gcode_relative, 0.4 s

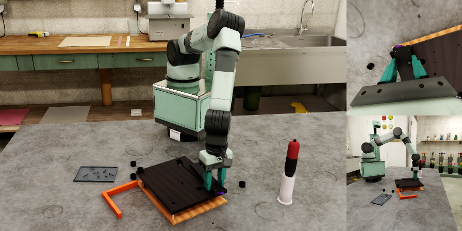R 348 369 66, -1 -1 -100, 89 -45 0, 40. Camera 1141 840 712, -71 -58 -40, -63 78 0

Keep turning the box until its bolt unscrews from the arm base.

G91 G1 X0.0 Y-4.7 Z0.0 A0.1 B-0.2 C20.1 S1.3
